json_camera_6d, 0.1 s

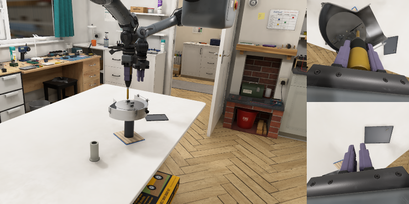R -84 -145 1609, -6 94 33, 93 -7 37, 12. L -133 -130 1329, -5 94 33, 17 -32 93, 36. Base. Camera 652, 6 -94 -33
{"right": {"position": [-0.084, -0.145, 1.609], "rotation": [-0.367, -0.334, 0.868, 0.928, -0.068, 0.367], "gripper": 0.012}, "left": {"position": [-0.133, -0.130, 1.329], "rotation": [-0.984, -0.106, 0.143, 0.170, -0.315, 0.934], "gripper": 0.036}, "base": [0.000, 0.000, 0.000]}

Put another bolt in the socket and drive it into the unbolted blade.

{"right": {"position": [-0.084, -0.145, 1.609], "rotation": [-0.367, -0.334, 0.868, 0.928, -0.068, 0.367], "gripper": 0.012}, "left": {"position": [-0.133, -0.130, 1.329], "rotation": [-0.984, -0.109, 0.144, 0.171, -0.314, 0.934], "gripper": 0.027}, "base": [0.000, 0.000, 0.000]}
